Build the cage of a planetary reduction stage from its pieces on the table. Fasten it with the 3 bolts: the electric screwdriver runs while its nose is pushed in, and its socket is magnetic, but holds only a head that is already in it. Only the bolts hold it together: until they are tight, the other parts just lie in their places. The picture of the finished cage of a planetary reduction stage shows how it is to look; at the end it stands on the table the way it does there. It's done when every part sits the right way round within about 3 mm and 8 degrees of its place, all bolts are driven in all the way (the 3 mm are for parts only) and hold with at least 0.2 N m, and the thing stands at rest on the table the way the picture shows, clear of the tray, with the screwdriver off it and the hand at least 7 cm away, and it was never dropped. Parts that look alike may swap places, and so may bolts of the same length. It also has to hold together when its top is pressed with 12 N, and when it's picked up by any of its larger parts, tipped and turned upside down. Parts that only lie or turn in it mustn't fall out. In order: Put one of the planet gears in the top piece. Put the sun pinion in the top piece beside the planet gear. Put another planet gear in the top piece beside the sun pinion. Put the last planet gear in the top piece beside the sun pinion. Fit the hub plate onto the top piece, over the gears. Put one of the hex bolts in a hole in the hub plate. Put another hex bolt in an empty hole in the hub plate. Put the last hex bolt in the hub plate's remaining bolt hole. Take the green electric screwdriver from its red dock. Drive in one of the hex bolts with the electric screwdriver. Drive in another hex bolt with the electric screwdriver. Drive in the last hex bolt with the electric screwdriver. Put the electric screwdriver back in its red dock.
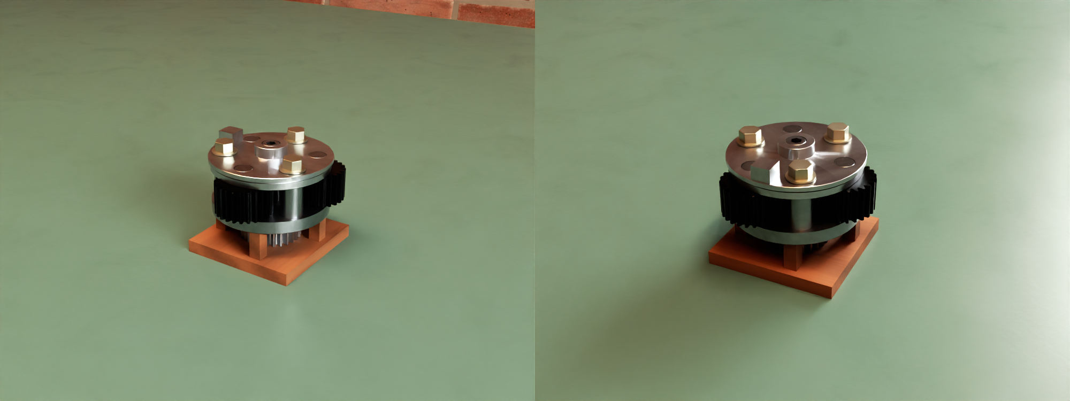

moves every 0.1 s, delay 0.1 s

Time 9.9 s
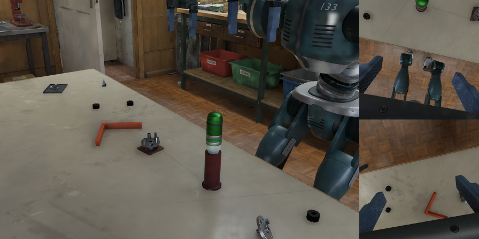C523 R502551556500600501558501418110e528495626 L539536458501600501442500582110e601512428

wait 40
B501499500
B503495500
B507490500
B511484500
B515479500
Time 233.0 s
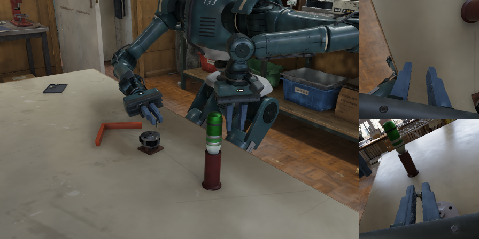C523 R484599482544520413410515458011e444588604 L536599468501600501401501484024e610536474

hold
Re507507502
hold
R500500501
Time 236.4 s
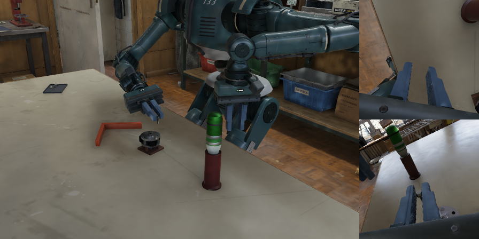C523 R484596482544520413410515458011e446589604 L536599468501600501401501484024e610536474

R497499501
R497499499
R498499498
R500499497
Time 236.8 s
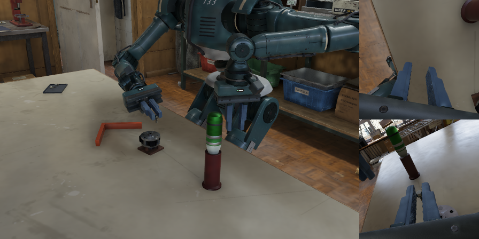C523 R483595482544520413410515458011e446589604 L536599468501600501401501484024e610536474

R501499497
R502499498
R503499499
R503499501
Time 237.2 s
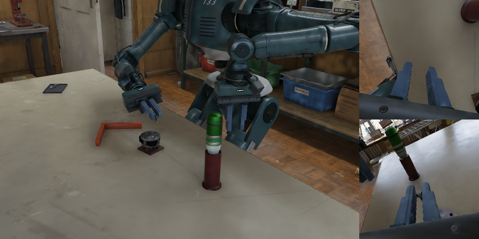C523 R484595481544520413411515458011e446589603 L536599468501600501401501484024e610536474

R502499502
R499499502
R498499501
hold
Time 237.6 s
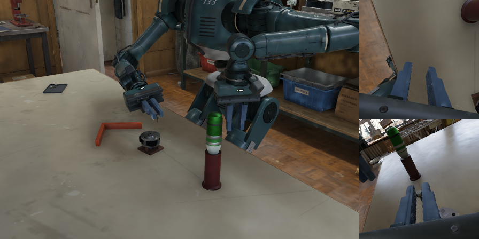C523 R484594482544520413410515458011e445589604 L536599468501600501401501484024e610536474

hold
hold
hold
Re505505501
hold
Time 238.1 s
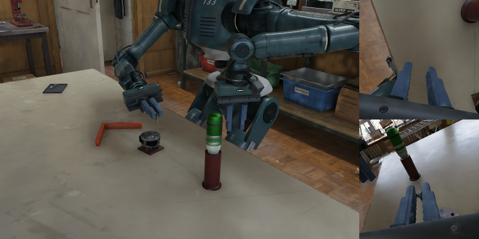C523 R484594482544520413410515458011e446589604 L536599468501600501401501484024e610536474

R500500500
hold
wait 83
R500501500
R500503500
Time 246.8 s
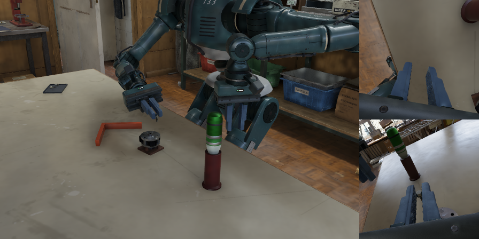C523 R484594482544520413410515458011e447590604 L536599468501600501401501484024e610536474

R500507500
R500511500
R500515500
R500517500
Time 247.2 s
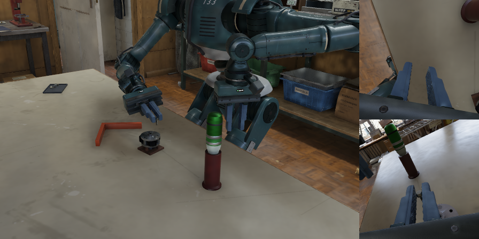C523 R484599482544520413411515458011e448592604 L536599468501600501401501484024e610536474

R500516500
R500513500
R500509500
R499506500
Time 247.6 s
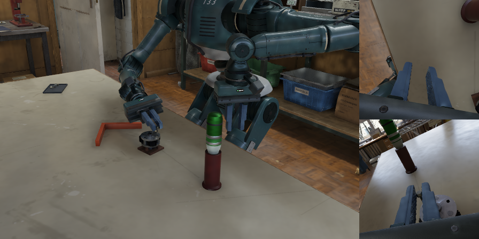C523 R484604482544520413411515458011e451594605 L536599468501600501401501484024e610536474

R500503500
R500501500
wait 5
R499501500
hold
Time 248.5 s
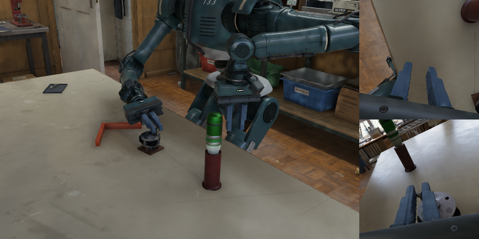C523 R484605482544520413411515458011e451595605 L536599468501600501401501484024e610536474

hold
hold
R500501499
R501501499
hold
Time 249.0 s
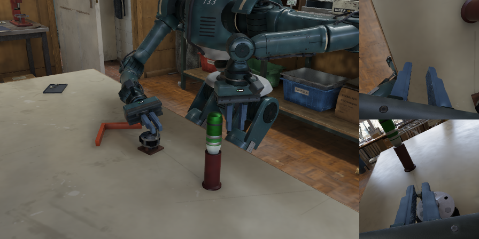C523 R484606482544520413411515458011e452595605 L536599468501600501401501484024e610536474

R501501500
R501501501
hold
hold
R499501500
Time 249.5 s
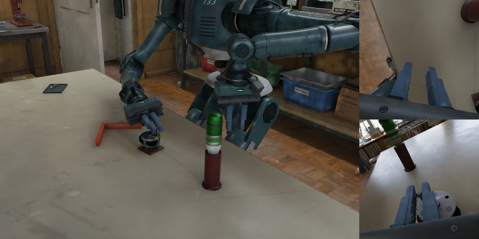C523 R484606482544520413411515458011e452595605 L536599468501600501401501484024e610536474

hold
hold
R499500500
hold
R499501500
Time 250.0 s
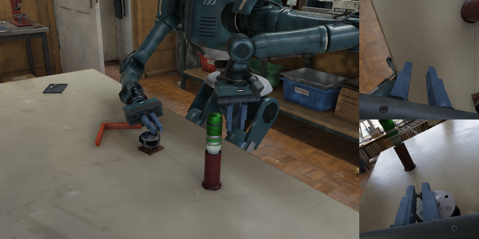C523 R484606482545520413411515458011e452595605 L536599468501600501401501484024e610536474

R500501500
hold
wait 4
R500501500
R500503500
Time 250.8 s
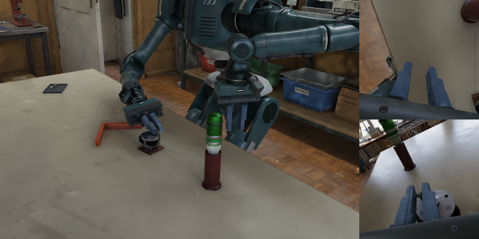C523 R484606482544520413411515458011e452595605 L536599468501600501401501484024e610536474

R500505500
R500506500
R500500500
hold
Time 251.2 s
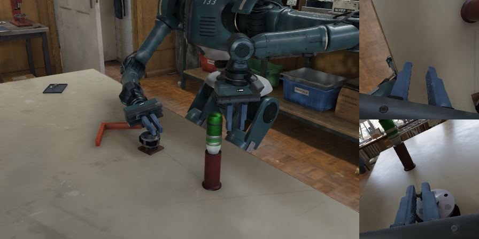C523 R484607482544519413411515458011e453596605 L536599468501600501401501484024e610536474

R500499500500500500500
hold
hold
hold
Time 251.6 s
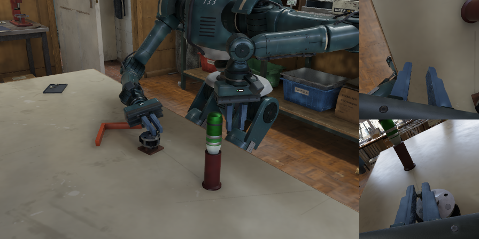C523 R484607482544520413411515458011e453596605 L536599468501600501401501484024e610536474

hold
hold
R501502500
R501504500
R501505501
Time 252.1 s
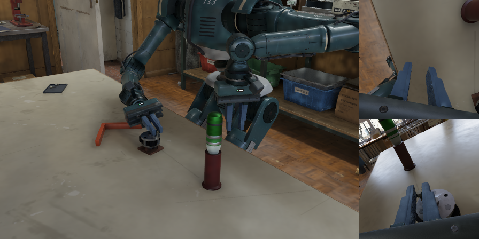C523 R484607482544520413411515458011e453596605 L536599468501600501401501484024e610536474

R500506501
R500506501
R499506501
R499505500
